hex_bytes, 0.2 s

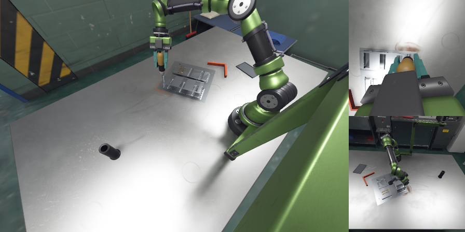R -68 374 540, -5 91 -41, -99 0 13, 37. Camera 531, 0 85 52, 100 0 0

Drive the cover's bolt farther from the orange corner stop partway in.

8218057DA800800800B51
